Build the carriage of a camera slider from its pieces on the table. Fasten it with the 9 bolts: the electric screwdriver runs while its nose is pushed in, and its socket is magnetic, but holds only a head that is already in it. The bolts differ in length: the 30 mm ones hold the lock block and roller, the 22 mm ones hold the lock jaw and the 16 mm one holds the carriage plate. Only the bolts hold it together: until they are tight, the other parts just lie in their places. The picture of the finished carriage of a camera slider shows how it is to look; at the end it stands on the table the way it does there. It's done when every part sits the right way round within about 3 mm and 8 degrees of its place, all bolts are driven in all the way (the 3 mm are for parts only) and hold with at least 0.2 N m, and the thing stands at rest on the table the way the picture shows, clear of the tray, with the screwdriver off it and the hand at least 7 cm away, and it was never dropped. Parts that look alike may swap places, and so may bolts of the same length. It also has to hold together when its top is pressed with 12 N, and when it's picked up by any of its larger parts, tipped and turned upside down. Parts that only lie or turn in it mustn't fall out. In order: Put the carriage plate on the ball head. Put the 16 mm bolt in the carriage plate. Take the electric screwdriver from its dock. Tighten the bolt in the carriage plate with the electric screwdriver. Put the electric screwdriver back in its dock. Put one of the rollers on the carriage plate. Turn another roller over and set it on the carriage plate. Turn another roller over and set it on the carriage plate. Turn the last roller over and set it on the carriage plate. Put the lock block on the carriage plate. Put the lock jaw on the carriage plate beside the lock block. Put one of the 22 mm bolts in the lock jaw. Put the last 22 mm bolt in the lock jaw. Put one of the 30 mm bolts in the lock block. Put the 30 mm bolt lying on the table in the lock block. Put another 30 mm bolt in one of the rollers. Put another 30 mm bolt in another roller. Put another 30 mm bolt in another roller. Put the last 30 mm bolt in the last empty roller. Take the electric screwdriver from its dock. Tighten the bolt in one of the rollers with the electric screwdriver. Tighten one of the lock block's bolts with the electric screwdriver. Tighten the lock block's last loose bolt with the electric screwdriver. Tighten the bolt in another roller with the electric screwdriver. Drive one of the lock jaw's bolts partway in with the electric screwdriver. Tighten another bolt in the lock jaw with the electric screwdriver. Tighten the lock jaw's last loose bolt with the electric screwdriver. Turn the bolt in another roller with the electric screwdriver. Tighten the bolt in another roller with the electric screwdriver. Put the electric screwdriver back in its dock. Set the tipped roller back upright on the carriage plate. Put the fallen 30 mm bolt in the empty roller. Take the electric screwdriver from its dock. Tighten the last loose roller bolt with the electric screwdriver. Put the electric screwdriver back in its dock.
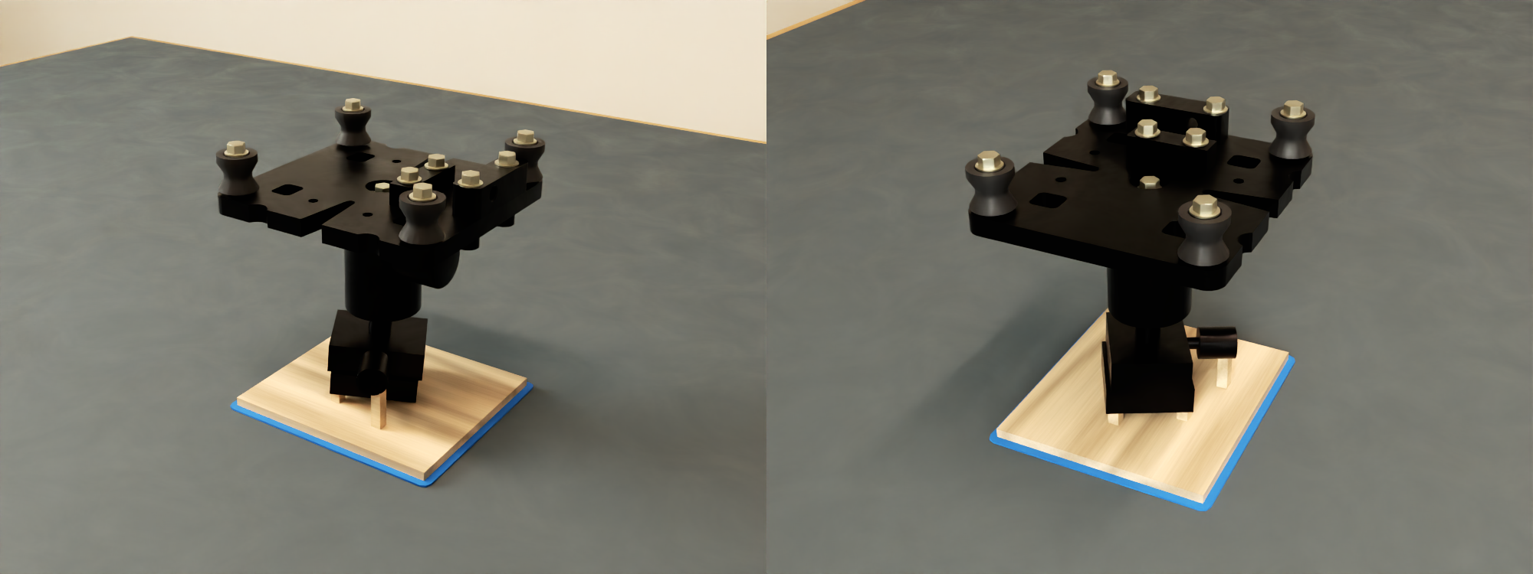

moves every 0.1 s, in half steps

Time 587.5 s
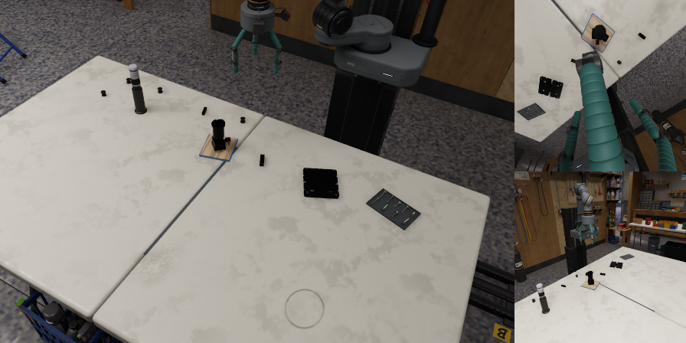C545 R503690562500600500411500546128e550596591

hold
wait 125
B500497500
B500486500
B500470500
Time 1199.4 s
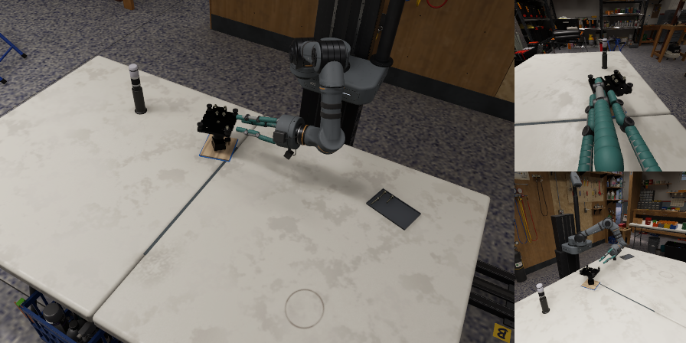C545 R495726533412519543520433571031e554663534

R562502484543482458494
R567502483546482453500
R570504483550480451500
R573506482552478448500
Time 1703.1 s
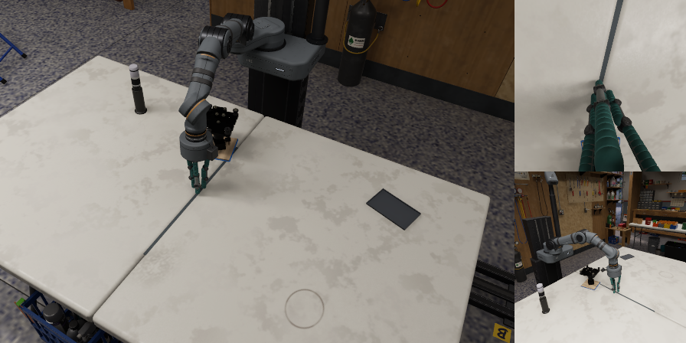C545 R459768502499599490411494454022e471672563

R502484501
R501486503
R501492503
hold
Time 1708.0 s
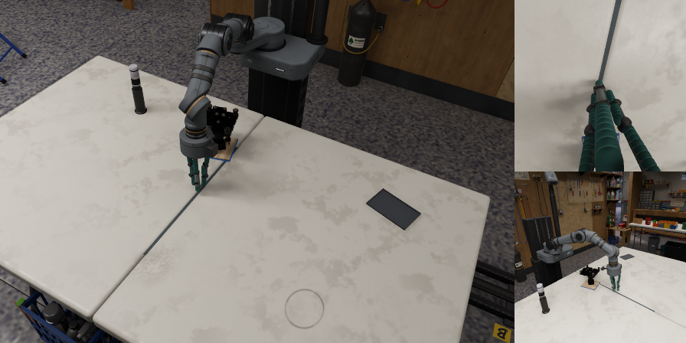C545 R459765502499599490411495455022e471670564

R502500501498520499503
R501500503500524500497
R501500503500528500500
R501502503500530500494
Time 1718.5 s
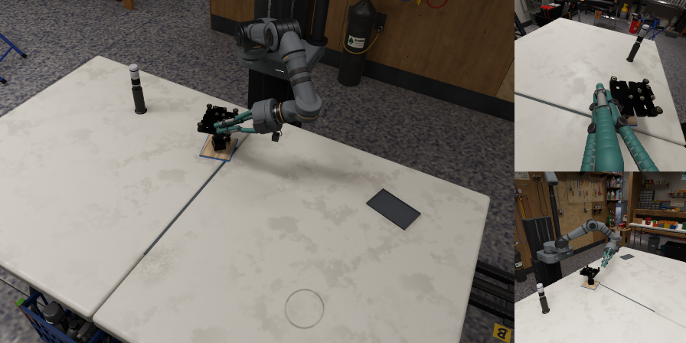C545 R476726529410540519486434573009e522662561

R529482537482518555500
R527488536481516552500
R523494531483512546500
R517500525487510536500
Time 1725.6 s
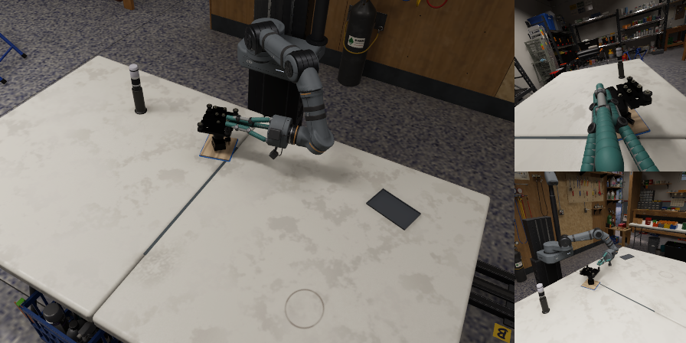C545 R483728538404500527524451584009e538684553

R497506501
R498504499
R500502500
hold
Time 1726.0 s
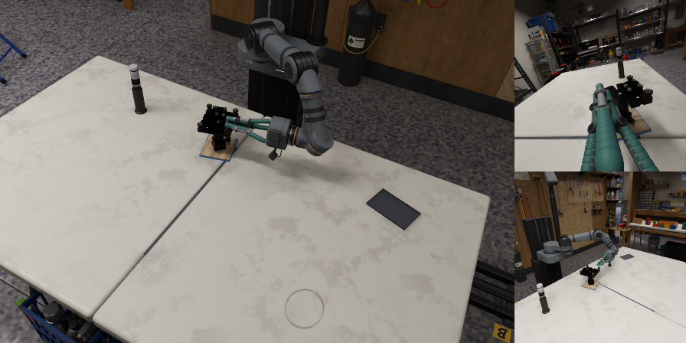C545 R483729538404499527524451584009e538685553

R500502500
hold
R500502500
hold
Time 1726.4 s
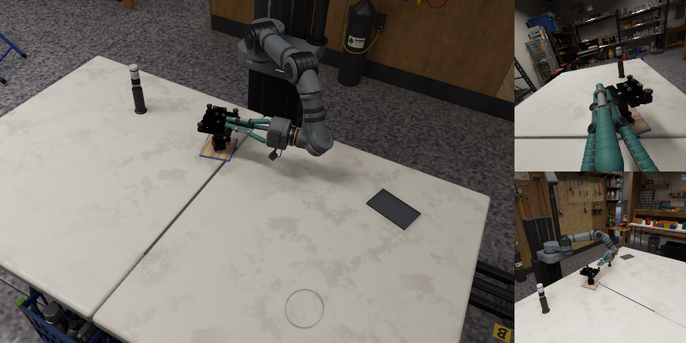C545 R483729538404499527524451584009e538685553

hold
R500502500
hold
hold
hold
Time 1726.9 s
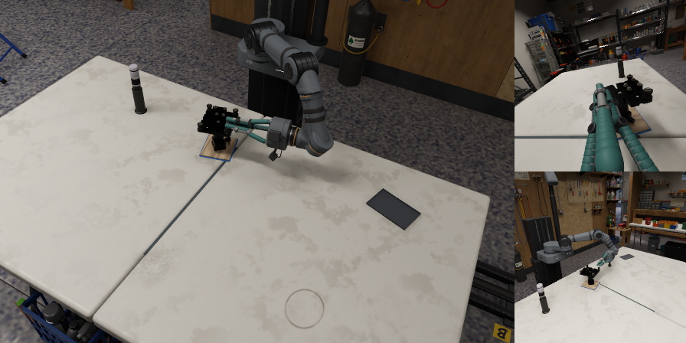C545 R483729538404499527524451584009e538685553

R500502500
hold
hold
hold
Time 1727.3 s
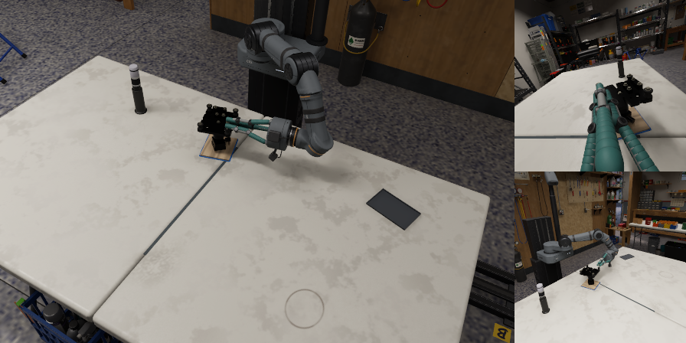C545 R483730538404499527524451584009e538686553

R499502502
hold
R498502499
hold
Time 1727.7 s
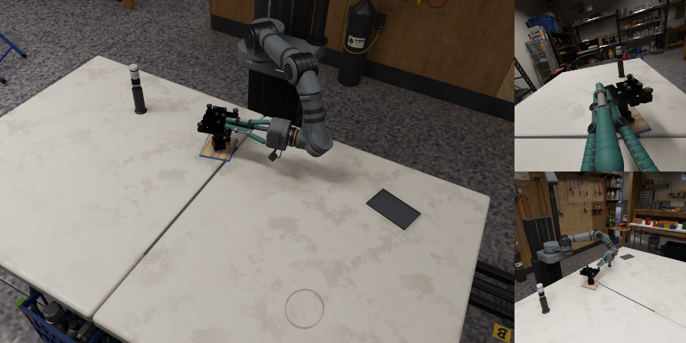C545 R483730538404499527524451584009e538686553

R501500498
R503502499
R502502501
hold
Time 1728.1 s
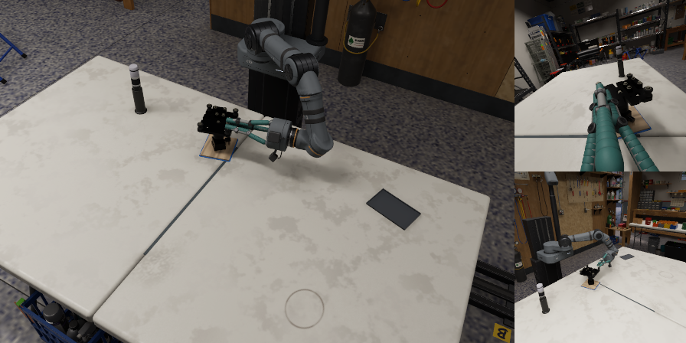C545 R483730538404499527524451584009e538686553

hold
hold
hold
Re516486489
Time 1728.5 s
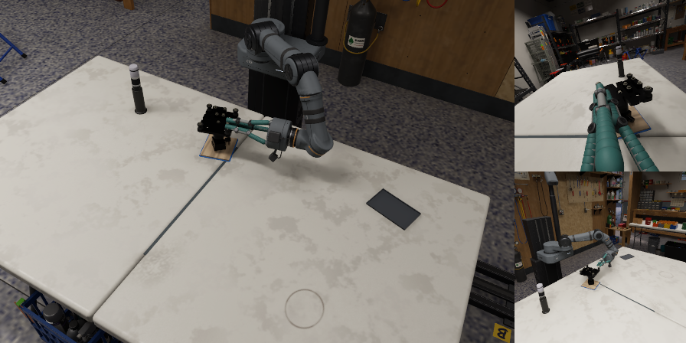C545 R483730538404499527524451584009e538686553

hold
R504500500498500499500
hold
hold
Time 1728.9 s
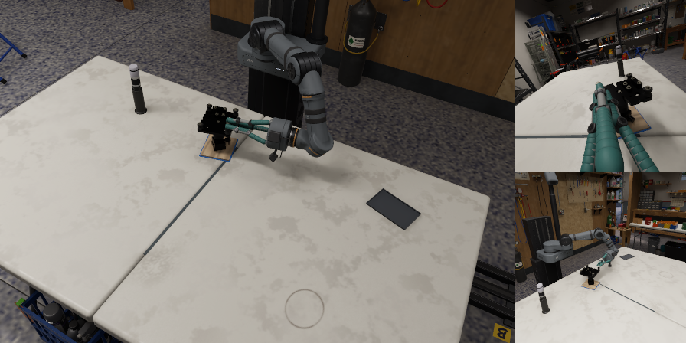C545 R483730538404500528524451584009e540684552

hold
hold
hold
hold
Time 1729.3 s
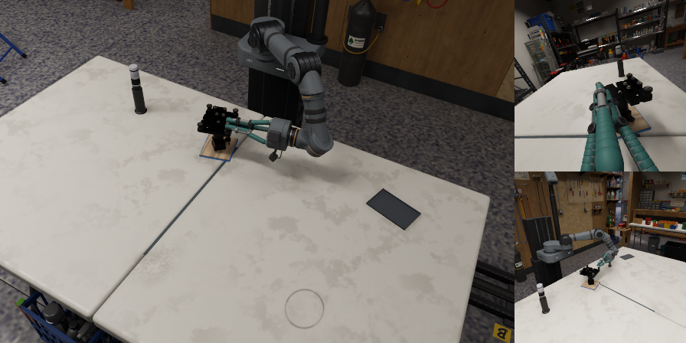C545 R483730538404500528524451584009e540684552

hold
hold
hold
hold
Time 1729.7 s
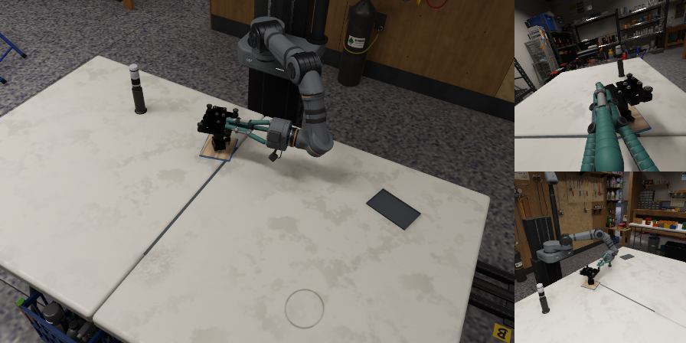C545 R483730538404500528524451584009e540684552

hold
hold
hold
hold
hold
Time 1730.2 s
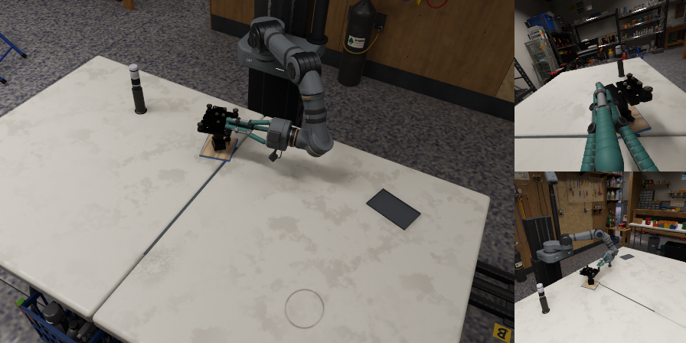C545 R483730538404500528524451584009e540684552

R500502500
R500506500
R500508500
R498508499
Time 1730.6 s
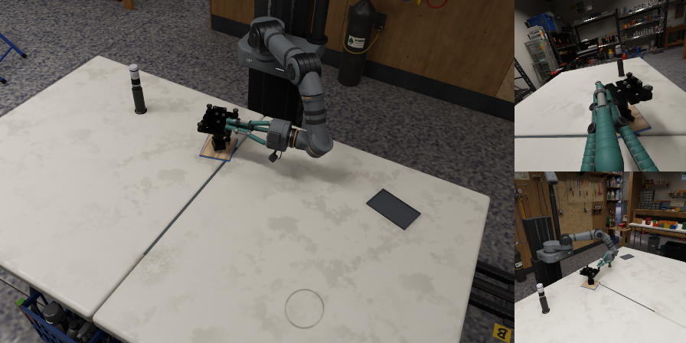C545 R483731538404500528524451584009e540685552

R500508500
R500510500
hold
hold
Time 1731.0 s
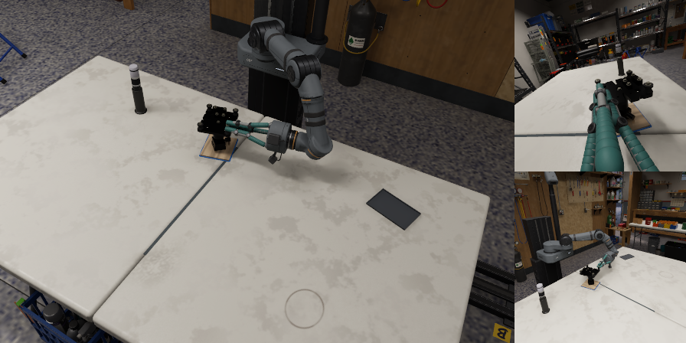C545 R483733538404500528524451584009e540687551

hold
hold
hold
hold
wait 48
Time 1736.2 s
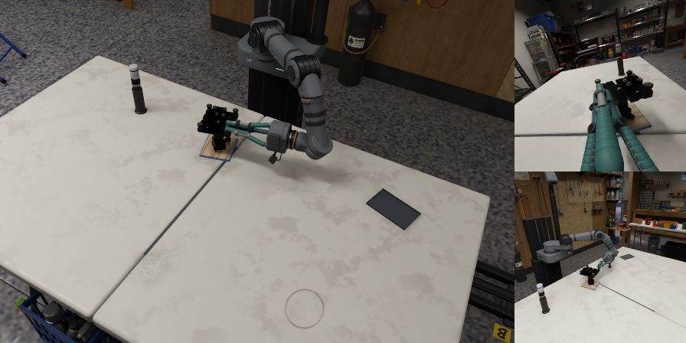C545 R483733538404500528524451584009e540687551

R500500500500500500514
R500500500500500500504
R500498500500500500507
hold
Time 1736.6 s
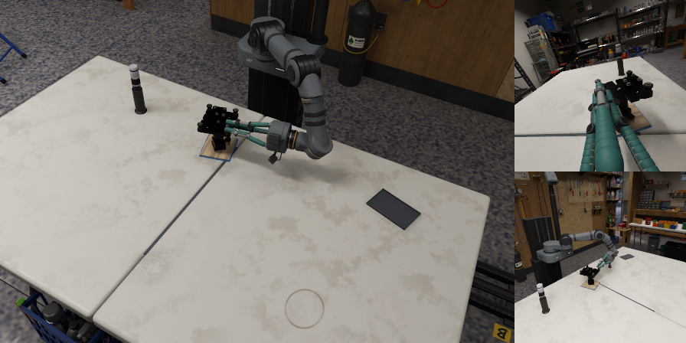C545 R483732538404500528524451584016e540687551

R500500500500500500505
hold
hold
hold
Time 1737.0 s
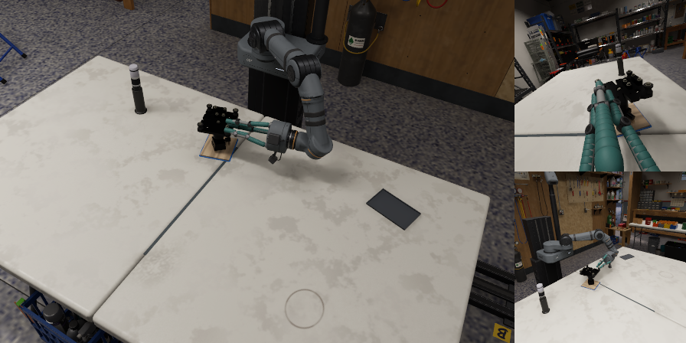C545 R483733538404500528524451584019e540687551

hold
hold
hold
hold
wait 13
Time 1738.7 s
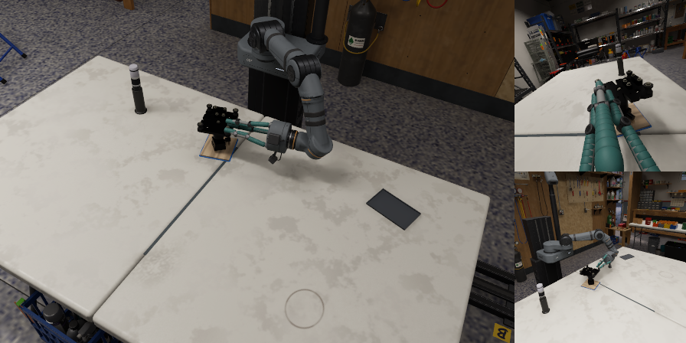C545 R483733538404500528524451584019e540687551

hold
hold
hold
hold
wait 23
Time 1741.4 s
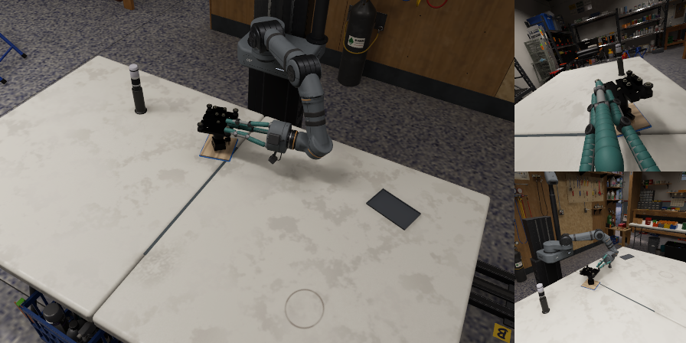C545 R483733538404500528524451584019e540687551

hold
hold
hold
hold
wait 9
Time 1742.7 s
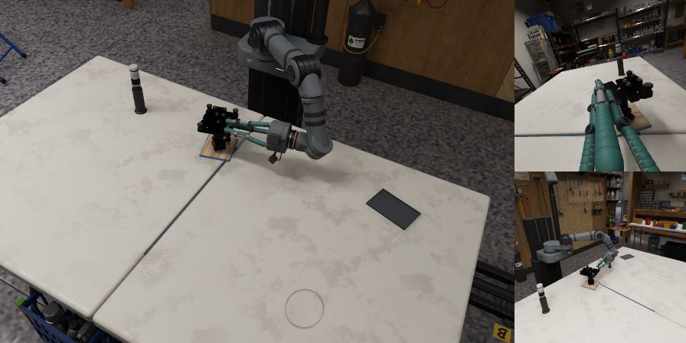C545 R483733538404500528524451584019e540687551

hold
hold
hold
hold
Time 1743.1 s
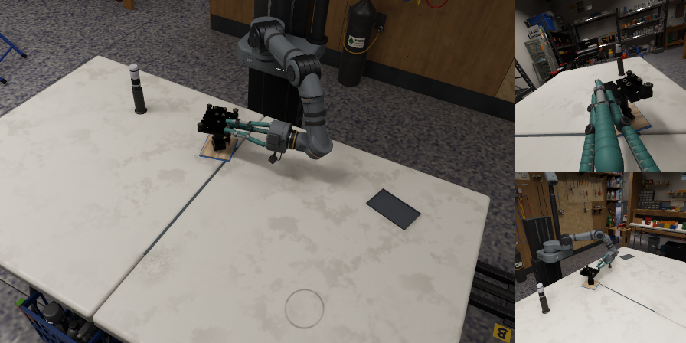C545 R483733538404500528524451584019e540687551

hold
hold
hold
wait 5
R503498499
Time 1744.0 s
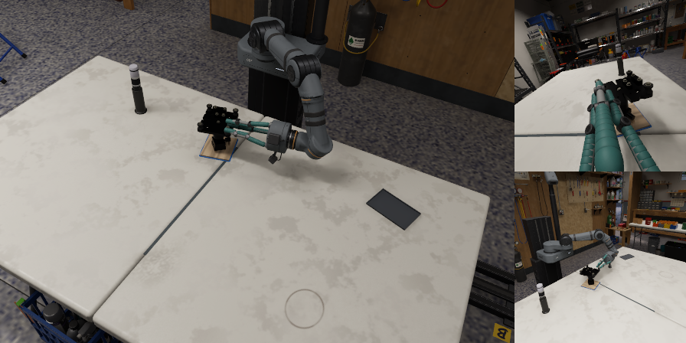C545 R483733538404500528524451584019e540687551

R515492495
R523484493500500500505
R512472500499500494500
R488466511496500488505
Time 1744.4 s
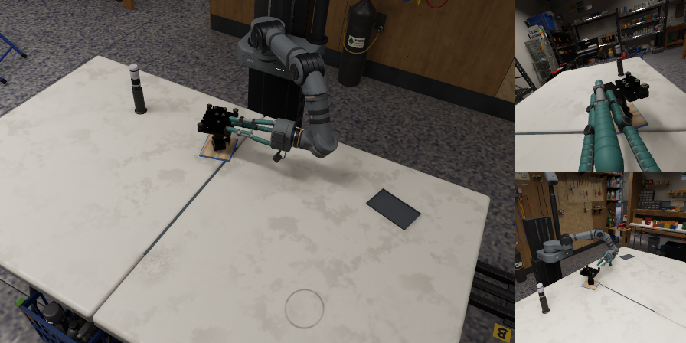C545 R486729538404501527523451584024e542683552

R455468531494500480500
R432474547492500471505
R424478554490502468500
R424482554489502465504
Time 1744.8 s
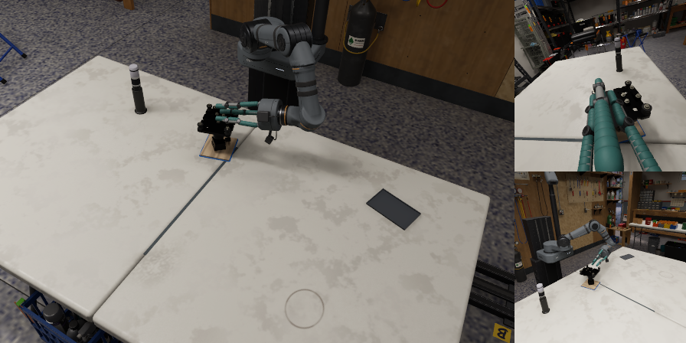C545 R474723546406521526513453587031e528662561

R425482552491502466500
R426482550491502466503
R426480550491502466500
R425480552491502466503
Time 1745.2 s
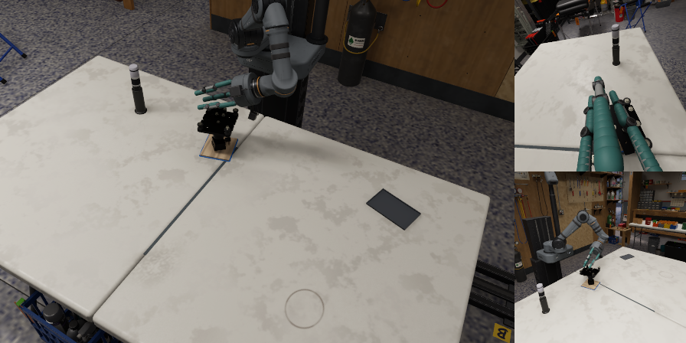C545 R458720557414546523502457590039e508642577

R427480553491502466500
R428484554491502466500
R428486554491502466503
R427488553491502466506
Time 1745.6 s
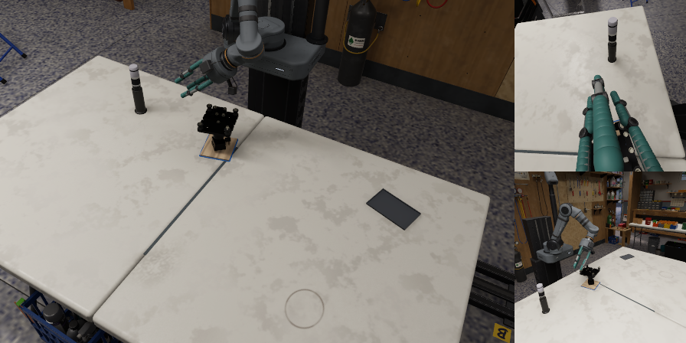C545 R442716569429568520492465593046e489629600

R428492551491502469500
R428496551491500469500
R428494551491500466500
R425494552489500465503
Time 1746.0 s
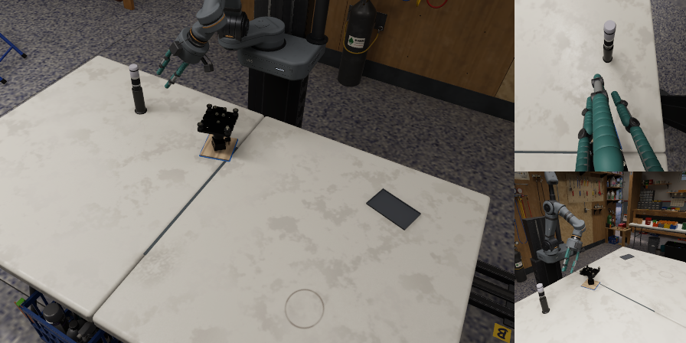C545 R426715580448584515485474595048e476625620

R424496554490500468500
R427498553490500468500
R430500551490500468500
R430500551490500468500
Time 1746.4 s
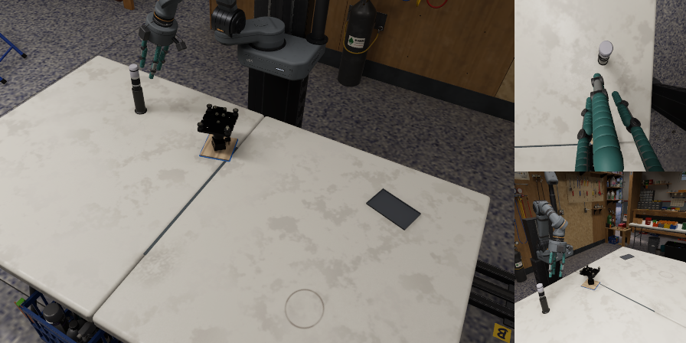C545 R410714592471595508480486597051e465625630

R429498550490500468500
R430498548491498469503
R439500544494498472500
R453504534494500480500
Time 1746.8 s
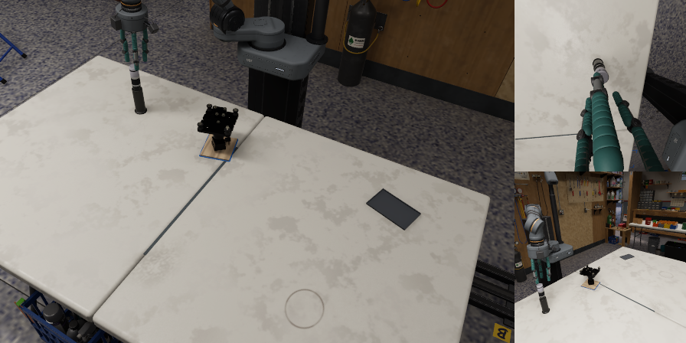C545 R396714602494600502478497597055e448630633

R475514517496500488500
R493522507
R502516501
hold
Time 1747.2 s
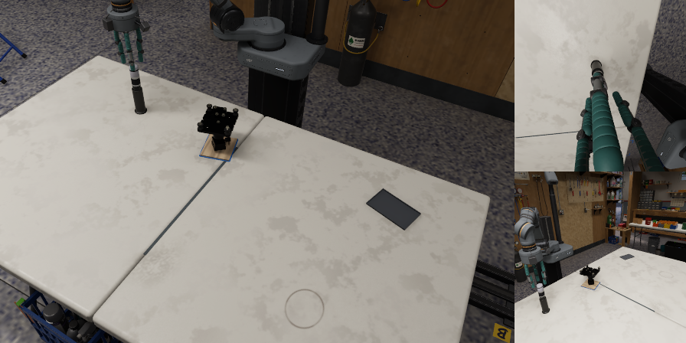C545 R392717605500600500478500597055e442633634

hold
hold
hold
hold
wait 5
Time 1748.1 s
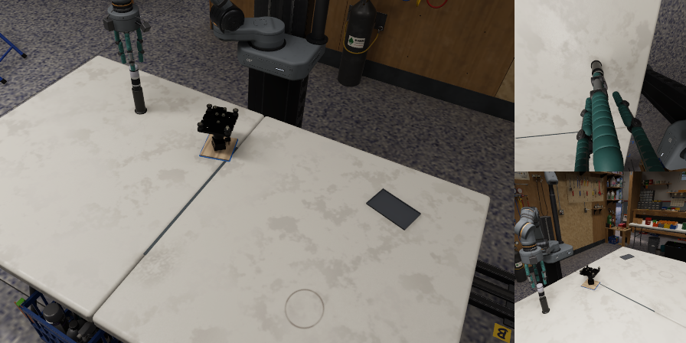C545 R393717605500600500478500597054e443633634

R498512499
R498528499
R500538500
R501540503
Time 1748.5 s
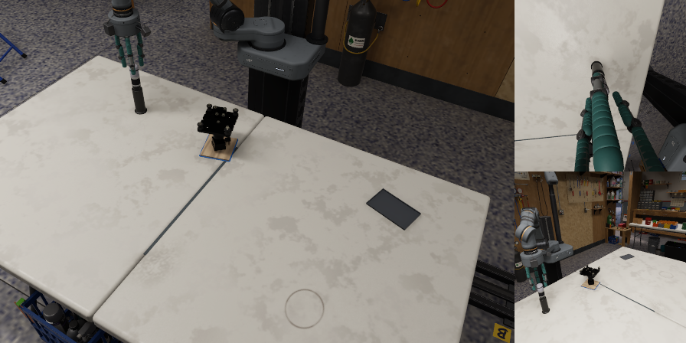C545 R392722605500600501478499597054e442634633

R501540503498502499500
R501538503
R500534500e491508504
R500526500
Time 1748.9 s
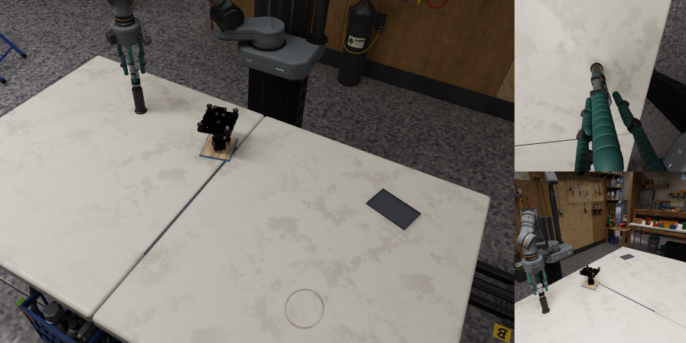C545 R393730605501600500479500598054e439635633

R500514500
R500504500
hold
R500500500500500500460
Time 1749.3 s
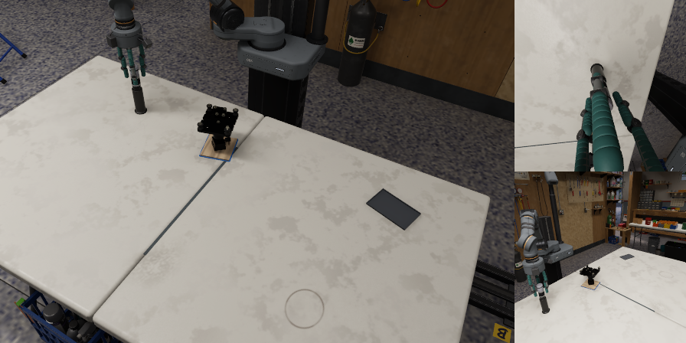C545 R393732605500600500479500598054e439636633

R500500500500500500460
R500500500500500500460
R500500500500500500460
R500500500500500500465
